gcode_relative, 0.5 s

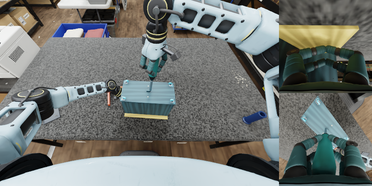R 439 -52 1109, 1 -2 -100, -70 71 -2, 11, tips 19 -14 129, 19 13 129, -19 8 128, -19 -8 128. L 463 21 780, -4 -67 -74, 100 -7 0, 0, tips 19 6 108, 19 -5 108, -19 -6 108, -19 6 108. Base. Head 0 58. Camera 123 0 1438, 53 0 -85, 0 -100 0

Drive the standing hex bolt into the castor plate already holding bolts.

T1 G91 G1 X-0.5 Y0.5 Z-3.7 A0.0 B0.0 C0.0 S0.0
T1 M100 (index) 0.0 0.0 -1.0
T1 M100 (middle) 0.0 0.0 -1.0
T1 M100 (ring) 0.0 0.0 -1.0
